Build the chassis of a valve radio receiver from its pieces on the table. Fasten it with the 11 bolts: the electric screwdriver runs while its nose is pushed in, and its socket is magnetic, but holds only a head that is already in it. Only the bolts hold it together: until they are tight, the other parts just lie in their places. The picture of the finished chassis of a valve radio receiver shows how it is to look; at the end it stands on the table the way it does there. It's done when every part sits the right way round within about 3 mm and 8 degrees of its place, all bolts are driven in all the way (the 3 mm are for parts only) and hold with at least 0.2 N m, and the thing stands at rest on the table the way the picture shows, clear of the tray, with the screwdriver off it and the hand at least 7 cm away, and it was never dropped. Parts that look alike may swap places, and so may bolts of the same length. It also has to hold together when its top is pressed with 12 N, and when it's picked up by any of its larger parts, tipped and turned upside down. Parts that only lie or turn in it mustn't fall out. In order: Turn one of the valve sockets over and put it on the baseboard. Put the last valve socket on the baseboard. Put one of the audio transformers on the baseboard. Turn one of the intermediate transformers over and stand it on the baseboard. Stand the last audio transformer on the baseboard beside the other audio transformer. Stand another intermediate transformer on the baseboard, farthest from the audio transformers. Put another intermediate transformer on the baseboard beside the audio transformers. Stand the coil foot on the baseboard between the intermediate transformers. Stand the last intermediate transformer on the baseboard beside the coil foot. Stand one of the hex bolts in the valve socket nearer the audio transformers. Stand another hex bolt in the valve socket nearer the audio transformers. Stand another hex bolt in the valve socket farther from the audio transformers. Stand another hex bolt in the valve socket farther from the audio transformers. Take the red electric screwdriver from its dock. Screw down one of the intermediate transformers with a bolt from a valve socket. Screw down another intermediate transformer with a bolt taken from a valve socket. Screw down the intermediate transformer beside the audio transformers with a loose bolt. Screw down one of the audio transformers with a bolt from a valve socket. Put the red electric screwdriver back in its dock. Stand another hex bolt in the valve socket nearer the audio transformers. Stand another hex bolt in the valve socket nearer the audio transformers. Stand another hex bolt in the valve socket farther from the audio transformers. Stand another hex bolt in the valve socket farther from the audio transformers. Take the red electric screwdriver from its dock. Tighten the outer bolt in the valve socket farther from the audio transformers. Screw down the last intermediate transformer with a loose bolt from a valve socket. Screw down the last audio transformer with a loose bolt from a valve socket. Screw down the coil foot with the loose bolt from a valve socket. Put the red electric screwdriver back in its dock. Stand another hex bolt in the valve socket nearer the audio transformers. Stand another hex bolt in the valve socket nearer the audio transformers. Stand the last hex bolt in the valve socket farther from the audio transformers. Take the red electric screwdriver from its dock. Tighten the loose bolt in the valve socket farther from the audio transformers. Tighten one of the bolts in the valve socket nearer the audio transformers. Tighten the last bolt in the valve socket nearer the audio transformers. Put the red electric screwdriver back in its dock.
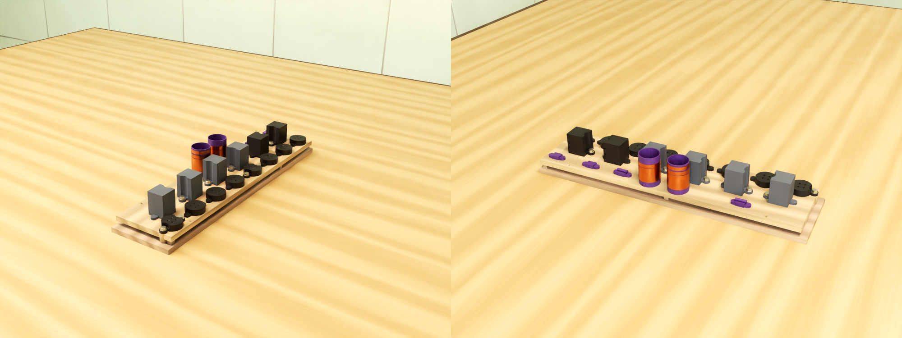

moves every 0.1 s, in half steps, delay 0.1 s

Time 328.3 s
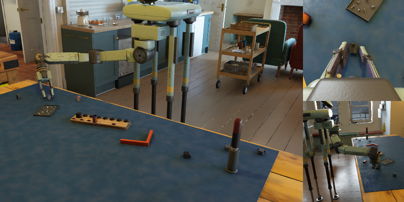C522 R340672694531579447414500450034e408625753

hold
hold
hold
hold
